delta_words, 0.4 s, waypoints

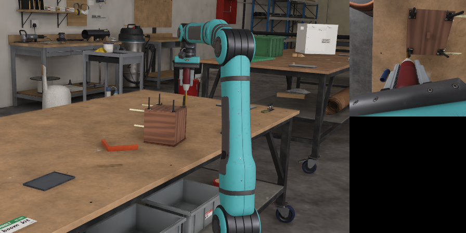R 62 290 2070, 0 100 0, -100 0 10, 35. Base. Camera 555, 1 21 98, 100 -3 0

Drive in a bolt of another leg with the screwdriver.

R up 1 close 35 B500500500
